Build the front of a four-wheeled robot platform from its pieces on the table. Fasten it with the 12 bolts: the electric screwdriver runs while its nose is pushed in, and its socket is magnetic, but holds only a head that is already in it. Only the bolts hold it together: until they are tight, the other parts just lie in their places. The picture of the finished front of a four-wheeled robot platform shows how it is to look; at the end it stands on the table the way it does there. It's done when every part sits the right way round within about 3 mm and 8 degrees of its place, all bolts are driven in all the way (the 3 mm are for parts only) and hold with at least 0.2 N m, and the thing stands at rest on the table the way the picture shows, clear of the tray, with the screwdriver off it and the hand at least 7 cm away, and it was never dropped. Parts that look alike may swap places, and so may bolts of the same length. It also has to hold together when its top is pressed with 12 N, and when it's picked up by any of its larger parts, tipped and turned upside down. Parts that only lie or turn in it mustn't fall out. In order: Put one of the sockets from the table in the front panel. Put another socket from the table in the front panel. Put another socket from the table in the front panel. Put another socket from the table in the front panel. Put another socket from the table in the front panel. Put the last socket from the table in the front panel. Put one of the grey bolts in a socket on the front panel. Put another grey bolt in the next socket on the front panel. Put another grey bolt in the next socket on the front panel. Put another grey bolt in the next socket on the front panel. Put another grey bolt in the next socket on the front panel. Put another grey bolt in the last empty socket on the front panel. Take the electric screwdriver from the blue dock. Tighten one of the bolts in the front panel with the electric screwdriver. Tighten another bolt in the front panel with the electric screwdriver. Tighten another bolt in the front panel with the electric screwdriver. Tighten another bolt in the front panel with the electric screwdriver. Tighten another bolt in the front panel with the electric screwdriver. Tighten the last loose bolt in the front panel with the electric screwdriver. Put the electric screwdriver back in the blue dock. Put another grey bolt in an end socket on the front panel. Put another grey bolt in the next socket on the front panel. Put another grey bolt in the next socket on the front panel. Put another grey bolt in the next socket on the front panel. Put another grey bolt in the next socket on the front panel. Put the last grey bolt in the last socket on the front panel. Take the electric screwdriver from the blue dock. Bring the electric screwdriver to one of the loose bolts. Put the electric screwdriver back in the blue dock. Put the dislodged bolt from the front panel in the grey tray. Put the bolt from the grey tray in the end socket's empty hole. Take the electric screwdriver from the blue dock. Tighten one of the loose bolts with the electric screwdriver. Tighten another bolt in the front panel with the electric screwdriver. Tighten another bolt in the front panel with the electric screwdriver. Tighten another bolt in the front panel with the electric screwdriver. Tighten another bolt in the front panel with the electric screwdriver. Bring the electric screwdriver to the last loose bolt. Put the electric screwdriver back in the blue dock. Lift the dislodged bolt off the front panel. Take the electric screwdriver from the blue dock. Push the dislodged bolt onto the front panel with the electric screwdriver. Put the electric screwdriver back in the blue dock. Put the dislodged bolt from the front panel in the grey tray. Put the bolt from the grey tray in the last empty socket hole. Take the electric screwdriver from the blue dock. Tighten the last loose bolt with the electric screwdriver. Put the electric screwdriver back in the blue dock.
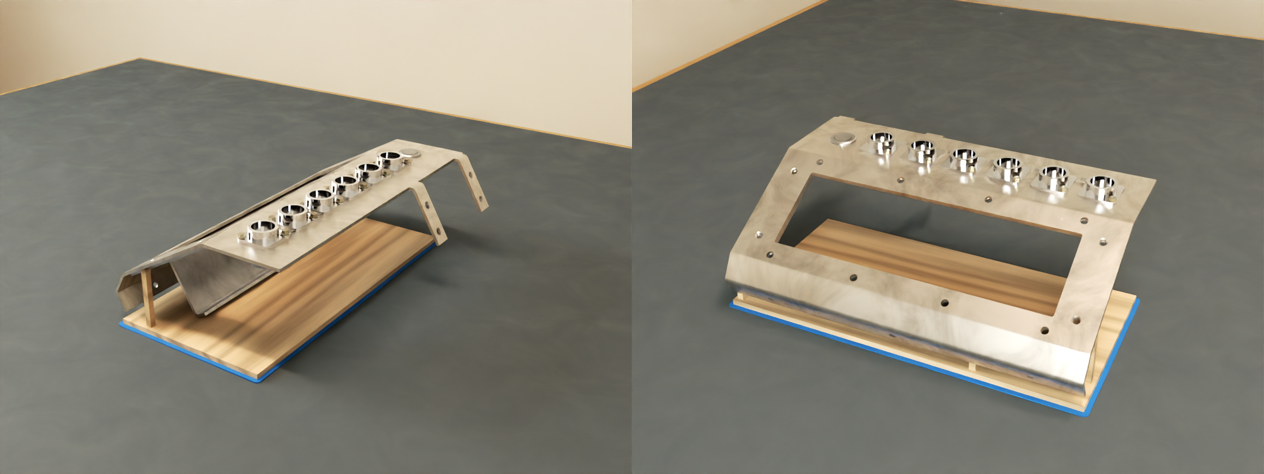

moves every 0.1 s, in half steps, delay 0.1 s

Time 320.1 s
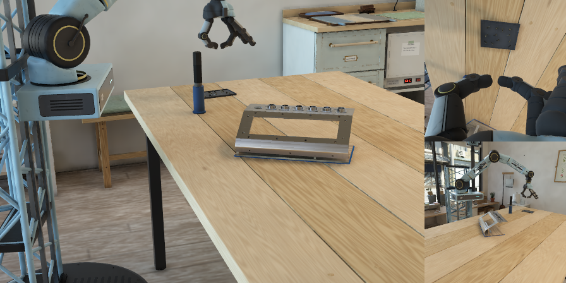C517 R505594837499600499592501538009t500482658i530624657m500515660r470625657e466480738

R492598522e516552531
R498600506
R498594499
R497570497
R500546497
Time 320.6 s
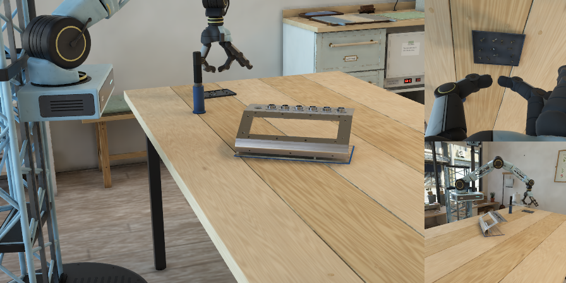C517 R503618844499600499593501537009t500482658i530625657m500515660r470625657e469495748

R501520498
hold
hold
hold
hold
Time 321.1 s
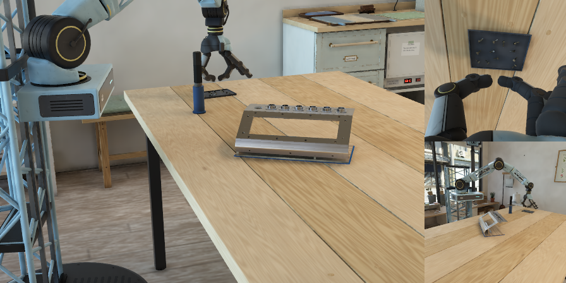C517 R503625844500600499593500537009t500482658i530624657m500515660r470625657e470497750

hold
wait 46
R495496503500492500500
R487492510498480499500
R481496513498454499500
R480502515497430497500
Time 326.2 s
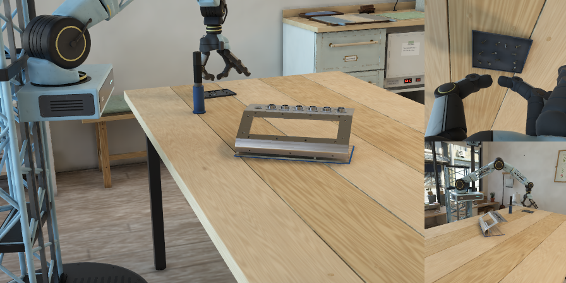C517 R501624845500600499588500547009t500482658i530625657m500515660r470625657e469497750

R483508511497418497500
R481508513497414497500e514516499
R481508510498414496500
R484508510499414494500
R485508508499414494500
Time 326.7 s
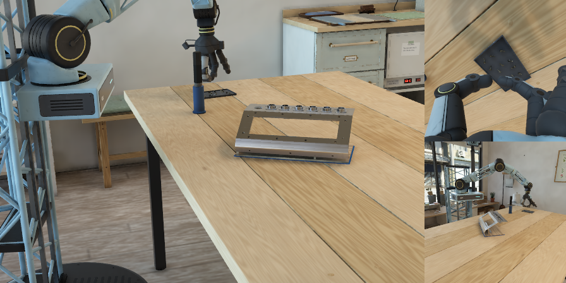C517 R496626848505600498529500596009t500482658i530624657m500515660r470625657e472501750

R487508510501414496500e520514488
R485510508501414496500
R485512508501414496500
R484512510503414497500
R487514510503416497500
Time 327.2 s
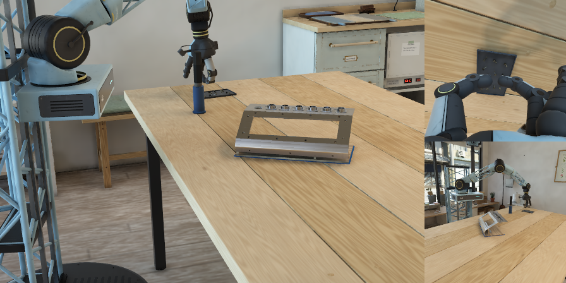C517 R492629851508600504449500586009t500482658i530624657m500515660r470625657e476504747

R487512510504418498500e534524481
R481516513504420498500
R485522511504444498500
R484528510
R489518507
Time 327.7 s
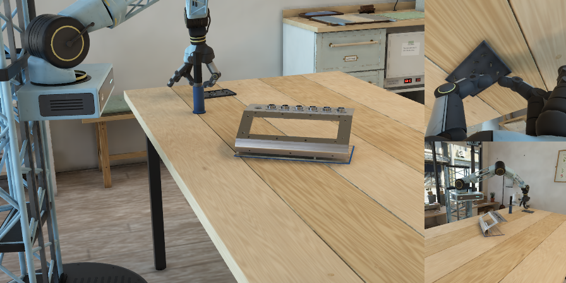C517 R488634855504599511408500538009t500482658i530624657m500515660r470625657e483510744

R496508502500500500500
hold
hold
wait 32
R500500500t500502500m500499500
R502508501i500499502m500498499r500499501
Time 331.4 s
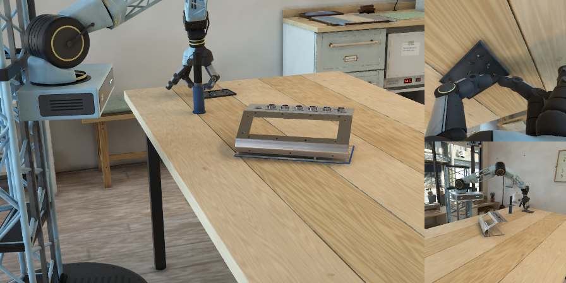C517 R487635855504599511408500538009t500482658i530624657m500515660r470625657e483512745

R502516501i500497503r500495504
R502518501i500495504m500498499r500493506
R500512500i500493506r500493506
R500508500i500493505r500494505
R500506500i500505496m500501501r500506495
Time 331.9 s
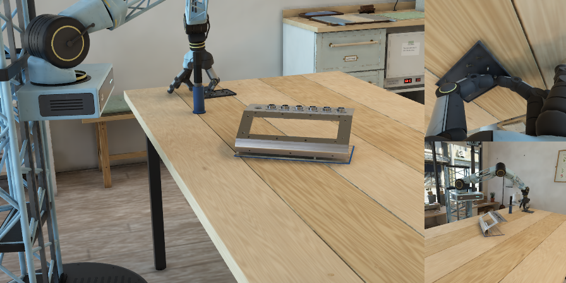C517 R488639856504599511408500538005t500484658i530620661m500513659r470619662e483514746

Rm500501501
R500502497i500505496
Ri500503498
hold
Ri500501499
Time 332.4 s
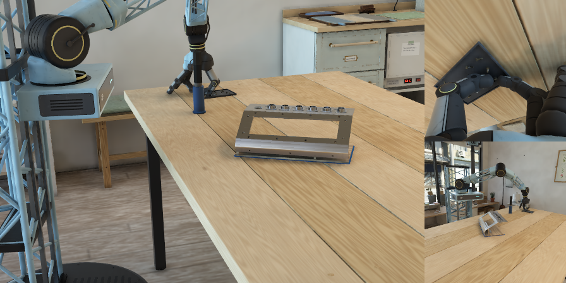C517 R488640855504599511408500538006t500484658i530625657m500513660r470624657e483514747

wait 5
Rt500503500m500497500
Rt500505500m500495500
hold
Rt500504500m500495500
Rt500500499i500499501m500498499r500499501
R500500500i500495504r500496503
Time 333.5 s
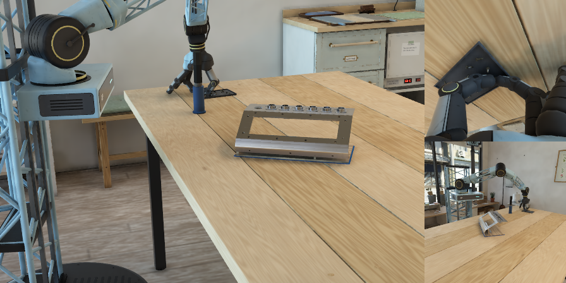C517 R488640855504599511408500538000t500488658i530625657m500510661r470624657e483514747

Ri500493506r500495504
Rt500501500i500493506m500498499r500495504
Ri500494505r500494505
Rt500502500
R500500500500502500500r500496503
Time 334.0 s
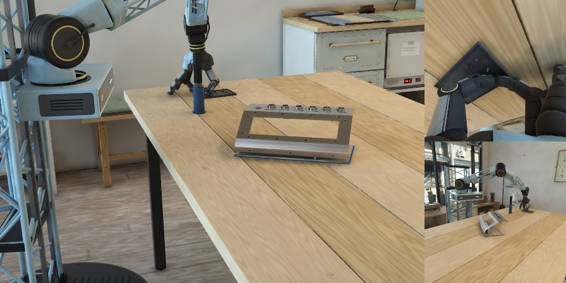C517 R487640856504599511407500538000t500487658i530619662m500510660r470619662e483514747

hold
Rt500501499
Ri500497502r500499500
hold
hold
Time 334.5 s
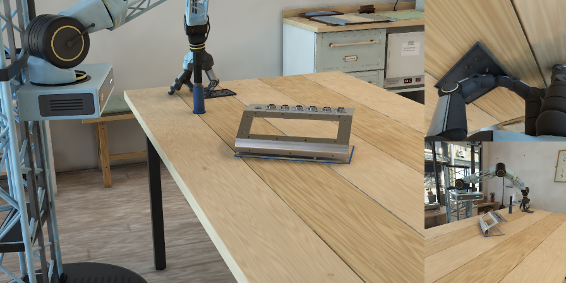C517 R487640856504599511408499539000t500487658i530617663m500510660r470614665e483514747

R501498498497496500500i500497502
R502492501496488502500
R503490503489474507500
R503488503481456510500e506554518
R502490504474444512500i500499501
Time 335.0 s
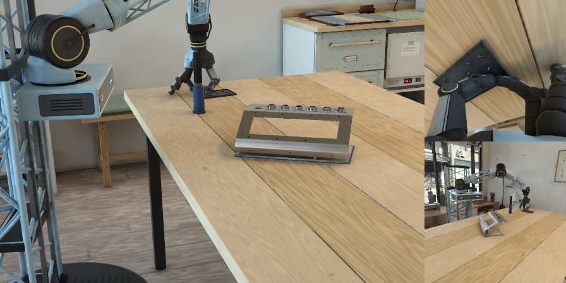C517 R488638856501600508404498529000t500487658i530615665m500510660r470613665e484517747

R501490506468436510500
R499490507466432506500
R498498506469440503500
R498504506474454499500
R498510506484474497500
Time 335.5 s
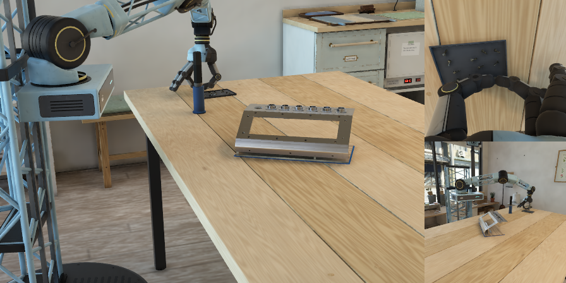C517 R488636856496598479404491474000t500487658i530614666m500510660r470613665e476534761

R499510504
R502506501
hold
hold
hold
